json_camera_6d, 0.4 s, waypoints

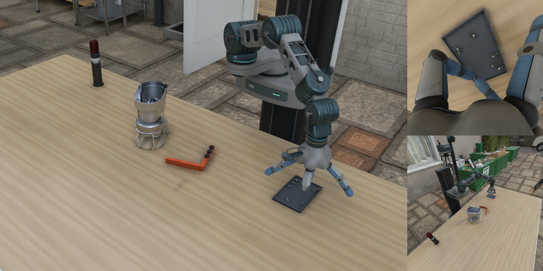R 316 155 1357, -3 84 54, 38 -49 79, 6, tips 0 -13 128, 124 0 138, 0 13 127, -124 0 138. Base. Camera 888, 3 -84 -54
{"arm": {"position": [0.316, 0.155, 1.357], "rotation": [-0.925, -0.226, 0.306, 0.379, -0.487, 0.786], "gripper": 0.006, "thumb": [0.000, -0.013, 0.128], "index": [0.124, 0.000, 0.138], "middle": [0.000, 0.013, 0.127], "ring": [-0.124, 0.000, 0.138]}, "base": [0.000, 0.000, 0.000]}

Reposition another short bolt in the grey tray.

{"arm": {"position": [0.286, 0.156, 1.334], "rotation": [-0.583, -0.454, 0.674, 0.812, -0.297, 0.502], "gripper": 0.007, "thumb": [0.000, -0.013, 0.127], "index": [0.124, 0.000, 0.138], "middle": [0.000, 0.013, 0.127], "ring": [-0.124, 0.000, 0.138]}, "base": [0.000, 0.000, 0.000]}
